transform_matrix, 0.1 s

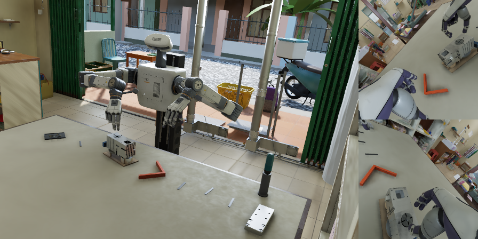R 570 90 173, -1 5 -100, 86 51 2, 40, tips 15 19 125, 24 74 126, 6 74 125, -10 41 65, -21 39 59. L 478 370 234, 0 0 -100, -95 30 0, 82, tips 15 12 123, 18 -106 124, 4 -65 114, -14 -72 118, -27 -84 109. Base. Camera 1747 1083 778, -83 -45 -34, -50 86 9
right matrix: -0.508 0.862 -0.014 0.570 0.860 0.508 0.054 0.090 0.053 0.015 -0.998 0.173; gripper: 0.040; thumb: 0.015 0.019 0.125; index: 0.024 0.074 0.126; middle: 0.006 0.074 0.125; ring: -0.010 0.041 0.065; little: -0.021 0.039 0.059
left matrix: -0.303 -0.953 -0.002 0.478 -0.953 0.303 0.000 0.370 0.001 0.001 -1.000 0.234; gripper: 0.082; thumb: 0.015 0.012 0.123; index: 0.018 -0.106 0.124; middle: 0.004 -0.065 0.114; ring: -0.014 -0.072 0.118; little: -0.027 -0.084 0.109
base: 0.000 0.000 0.000

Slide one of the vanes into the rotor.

right thumb: 0.015 0.019 0.124; index: 0.023 0.074 0.126
left gripper: 0.072; index: 0.016 -0.106 0.124; middle: 0.006 -0.044 0.075; ring: -0.010 -0.040 0.066; little: -0.021 -0.039 0.063
